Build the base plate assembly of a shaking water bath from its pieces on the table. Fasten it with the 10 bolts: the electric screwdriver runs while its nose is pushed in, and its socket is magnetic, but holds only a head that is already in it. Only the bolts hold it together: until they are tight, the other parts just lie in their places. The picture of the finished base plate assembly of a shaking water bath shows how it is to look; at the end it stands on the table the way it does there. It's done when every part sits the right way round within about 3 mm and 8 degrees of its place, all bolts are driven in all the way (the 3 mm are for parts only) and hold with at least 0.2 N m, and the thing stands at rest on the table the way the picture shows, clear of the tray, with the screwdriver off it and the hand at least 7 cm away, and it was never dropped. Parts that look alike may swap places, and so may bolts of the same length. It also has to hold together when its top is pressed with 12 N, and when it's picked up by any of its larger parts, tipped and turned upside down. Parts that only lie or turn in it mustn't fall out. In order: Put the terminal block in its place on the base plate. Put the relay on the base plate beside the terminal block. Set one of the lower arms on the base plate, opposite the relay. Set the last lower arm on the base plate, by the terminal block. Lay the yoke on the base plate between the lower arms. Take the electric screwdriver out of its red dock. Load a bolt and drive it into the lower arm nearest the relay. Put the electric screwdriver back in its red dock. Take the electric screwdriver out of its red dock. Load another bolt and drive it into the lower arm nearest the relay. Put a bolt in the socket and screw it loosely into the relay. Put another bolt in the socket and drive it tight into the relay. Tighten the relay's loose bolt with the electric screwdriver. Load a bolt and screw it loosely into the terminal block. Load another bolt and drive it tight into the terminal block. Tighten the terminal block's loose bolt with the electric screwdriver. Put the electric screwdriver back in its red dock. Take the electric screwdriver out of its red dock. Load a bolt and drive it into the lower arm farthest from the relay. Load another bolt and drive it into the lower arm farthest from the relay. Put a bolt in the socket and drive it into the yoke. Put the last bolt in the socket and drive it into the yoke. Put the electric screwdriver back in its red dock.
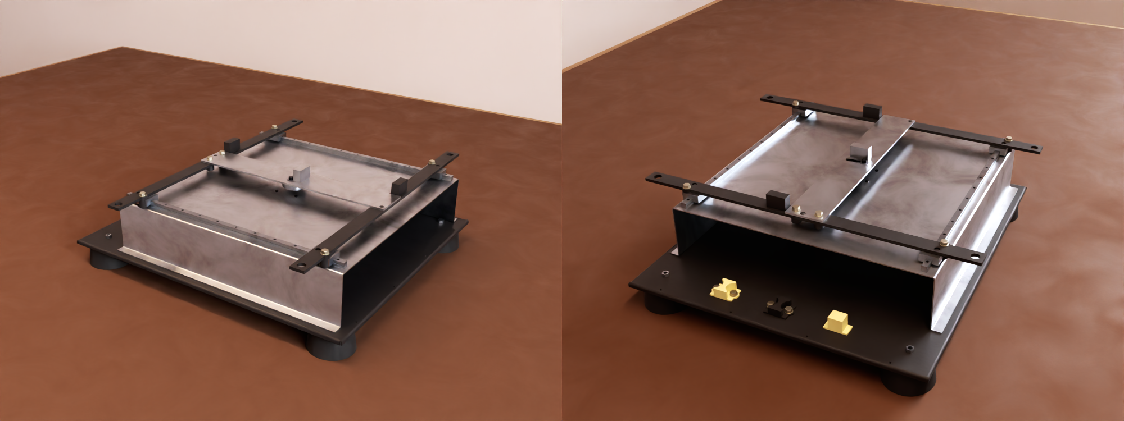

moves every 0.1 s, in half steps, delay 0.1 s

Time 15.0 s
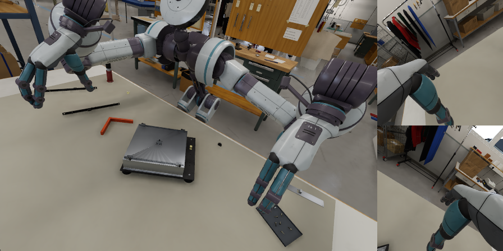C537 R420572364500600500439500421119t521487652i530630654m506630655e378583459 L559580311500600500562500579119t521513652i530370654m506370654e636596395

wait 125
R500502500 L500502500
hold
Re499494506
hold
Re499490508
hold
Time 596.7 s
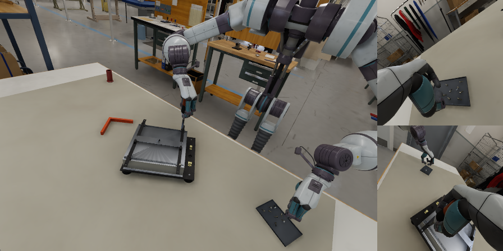C537 R513613424500600501537501407022t521534653i533576654m509576654e494568559 L617648331493599491560511579002t524458633i527425635m509445592e746579389

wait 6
R500502500
hold
R500504500t501525493
hold
R500506500
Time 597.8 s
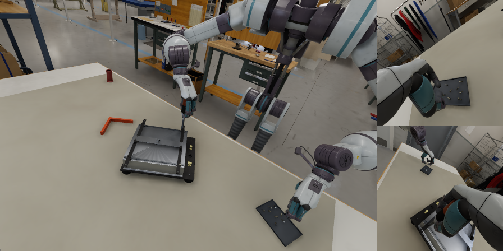C537 R513614424499600500537501407022t520534653i533576654m509576654e494568559 L617648331493599491560511579002t524458633i527425635m509445592e746579389

hold
R500506500
R498506501
hold
R499506498
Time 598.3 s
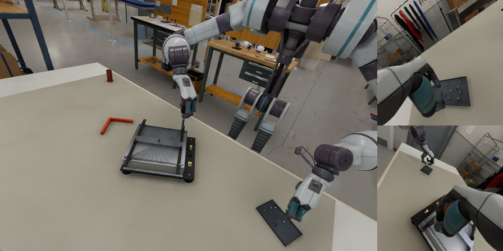C537 R513614424500600500537501407022t520534653i533576654m509577654e495568559 L617648331493599491560511579002t524458633i527425635m509445592e746579389

R499506498
hold
R500506500i499490497
Rt502525492
R500506500
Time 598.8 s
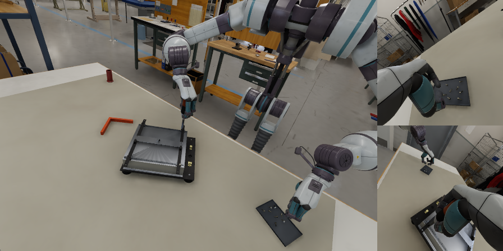C537 R513614424500600501537501407022t520534653i533576654m509577654e495568559 L617648331493599491560511579002t524458633i527425635m509445592e746579389

R500506500
hold
R500506500
hold
Rt503525493
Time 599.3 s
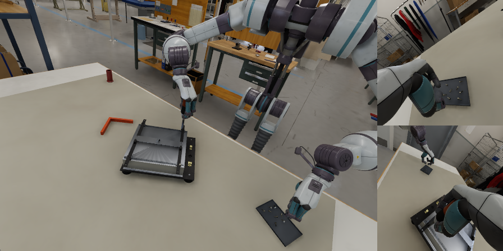C537 R512614424500600501537501407022t520534653i533576654m509577654e495568559 L617648331493599491560511579002t524458633i527425635m509445592e746579389

R500506500
hold
hold
R500506500
hold
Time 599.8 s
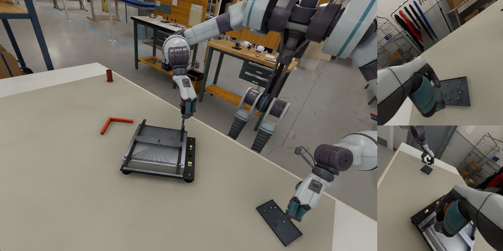C537 R512615424500600501537501407022t520534653i533576654m509576654e495568559 L617648331493599491560511579002t524458633i527425635m509445592e746579389

hold
hold
R500506500
hold
R500506500
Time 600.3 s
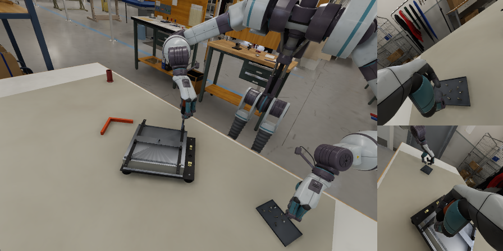C537 R512615424500600501537501407022t520534653i533576654m509576654e495568559 L617648331493599491560511579002t524458633i527425635m509445592e746579389

hold
hold
R499506498
hold
R497506500t509526493m499486495
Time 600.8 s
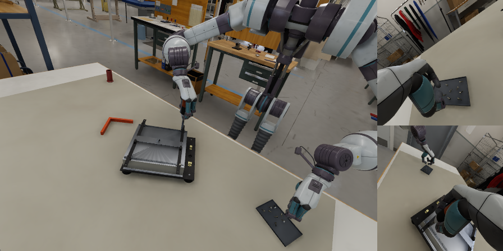C537 R513615424500600501538501407022t514534652i534574653m509578654e495568559 L617648331493599491560511579002t524458633i527425635m509445592e746579389

Rt513526493m499486494
hold
Rt505526492
Rm499488495
Ri498489496
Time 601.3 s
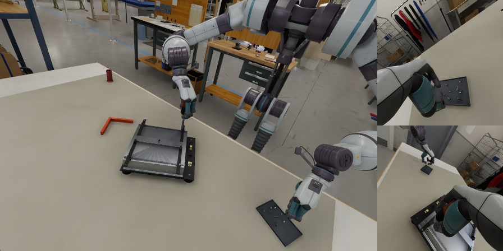C537 R512615424500600501537501407022t521534653i534576654m509577654e495568559 L617648331493599491560511579002t524458633i527425635m509445592e746579389

R500506500
R500508500
hold
hold
hold
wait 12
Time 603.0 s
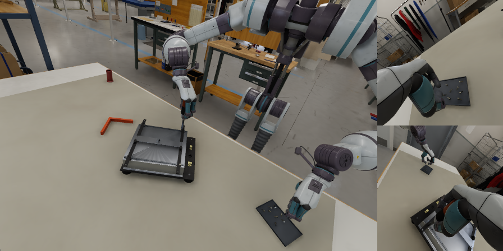C537 R512615424500600501537501407022t521534653i534576654m509577654e495568559 L617648331493599491560511579002t524458633i527425635m509445592e746579389

hold
hold
hold
hold
hold
hold
hold
hold
hold
Rt503526492
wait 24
Rt502526492
hold
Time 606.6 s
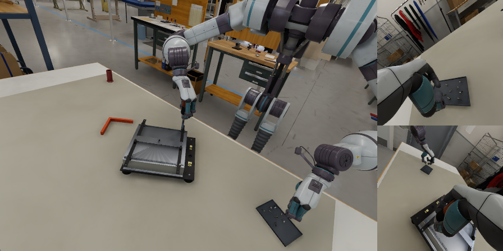C537 R512615424500600501537501407022t521534653i534576654m509577654e495568559 L617648331493599491560511579002t524458633i527425635m509445592e746579389

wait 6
Rt503526492
hold
hold
hold
R500504500 L492510499500504500500
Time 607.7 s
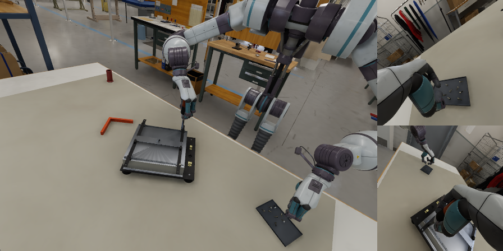C537 R512615424500600501537501407022t521534653i534576654m509577654e495568559 L617648331493599491560511579002t524458633i527425635m509445592e746579389

R500500500 L483520501500508500500
R500496500 L474534503500512500500
R499494498 L470544501500514500500
R499486498 L477544500500510500500
R500476500 L488536502
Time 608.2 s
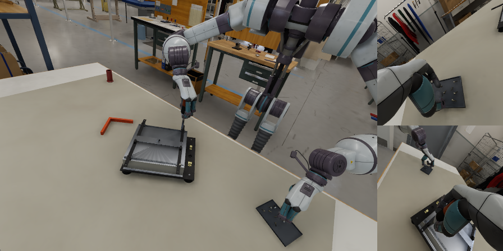C537 R512614424500600501537501407022t521534653i534576654m509577654e495568559 L612655332493599491566511574002t524458633i527425635m509445592e742582388

R501470502m500488495 L498522501
R503476503 L501512502
R498486501 L501508502
L501508502
R500500500
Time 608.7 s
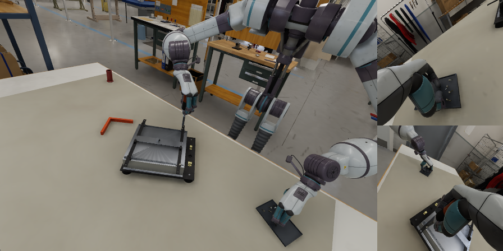C537 R512609424500600500537500407022t521534653i534576654m510577654e493566559 L610661332492599491568511573002t524458633i527425635m509445592e740585390

L500502500t501500500
L500502500500502500500
hold
hold
Ri497489497
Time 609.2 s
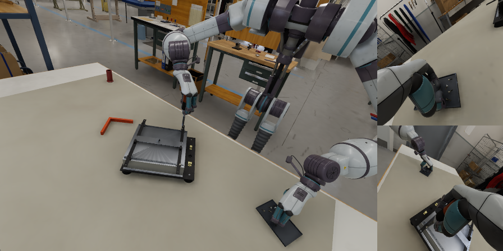C537 R512609424500600500537501407022t521534653i534576654m510577654e493566559 L610661332493599492568511572002t524458633i527425635m509445592e740585389

R500498500 Lt500499500i500501500
Lt500496500i500504500
Lt500495500i500505500
Li501505500
Ri498489496 Lt500496500i501505500
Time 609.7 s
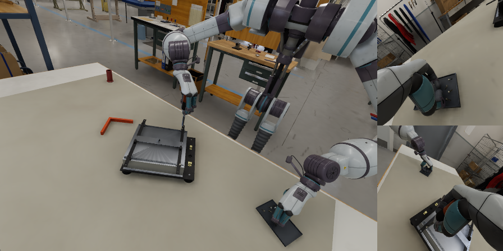C537 R512609424500600501537501407022t521534653i533576654m510577654e493566559 L610661332493599492568511572000t524454633i527429635m509445592e740585389

Lt500497500i501505500
Lt500497500i500504500
Lt500501500i500501500
Lt500498499i500503499m500500499
Lt501496498i501504498m500501496
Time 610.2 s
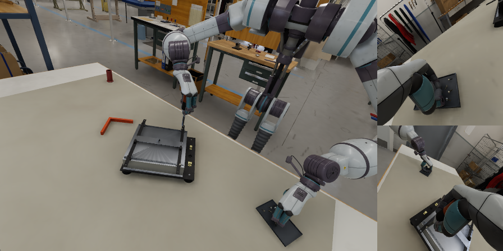C537 R512609424500600500537501407022t521534653i533576654m510577654e493566559 L610661332492599492568511572000t524451634i528434636m509445592e740585389

hold
L500496500m500500496
L501490502t500497498m500500496
L500482500m500500496
L500474500m500500496
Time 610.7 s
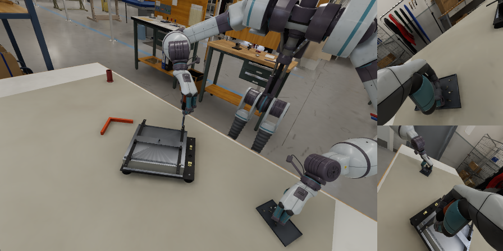C537 R512609424500600500537501407022t521534653i533576654m510577654e493566559 L610659332492599492568511572000t524451633i528435635m509446586e740584389

L500472500m500500496
L500476500
L500486500m500499498
hold
Lm500499499
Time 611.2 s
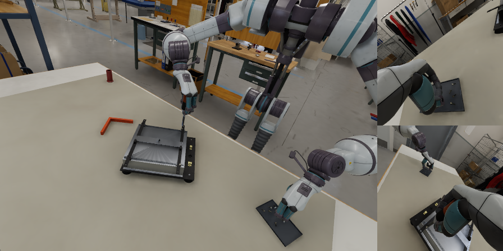C537 R512609424500600501537501407022t521534653i533576654m510577654e493566559 L610654332492599492568511572000t524451633i528435635m509445582e741582388

hold
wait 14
Re489482499
Re477460500
Re474452500
R500496500500500500500e476452499
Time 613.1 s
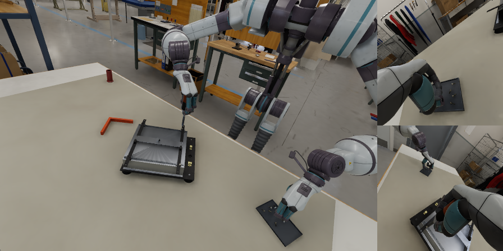C537 R512609424500600501537501407022t521534653i533576654m510577654e491562559 L610654332492599492568511572000t524451633i528435635m509445581e741582387

Re479454499
Re480454498
Re482458499
Re483460498 Lt501497499
Re485462497
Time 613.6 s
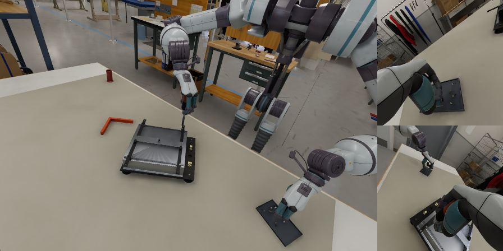C537 R512609424499600501537501407022t521534653i533576654m510577654e485550558 L610654332493599492568511572000t524451633i528435635m509445581e741582387

Re486462496 Li500502499
Re486466496 Lt501497498
Re488468494
R500498500e489470496
Re491468495
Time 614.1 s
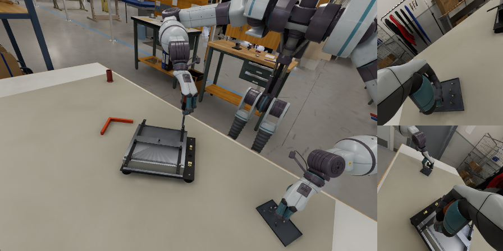C537 R512609424499600501537501407022t521534653i533576654m510577654e481540557 L610654332492599492568511572000t524451633i528435635m509445581e741582387

Re491470495
Re491472495
Re491472495
Re492472493
Re492474493
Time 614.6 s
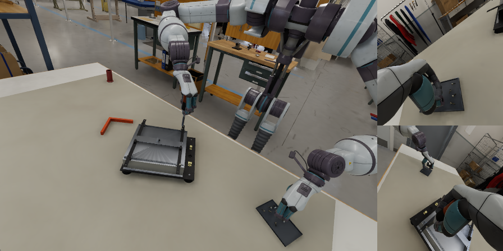C537 R512609424499600501537501407022t521534653i533576654m510577654e479533556 L610654332492599492568511572000t524451633i528435635m509445581e741582387

hold
hold
hold
hold
hold
hold
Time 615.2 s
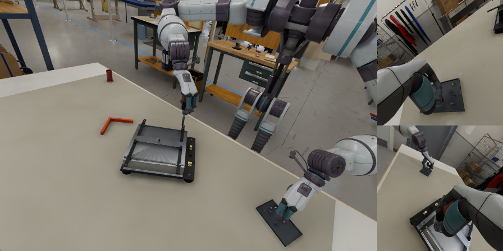C537 R512609424500600501538501407022t521534653i533576654m510577654e478529555 L610654332492599492568511572000t524451633i528435635m509445581e741582387

hold
R502498499
R509496492500498500500
R517492483500494500500
R532486469500490500500
R545482456500488500500
R556478445500486500500e486516429 L502500499
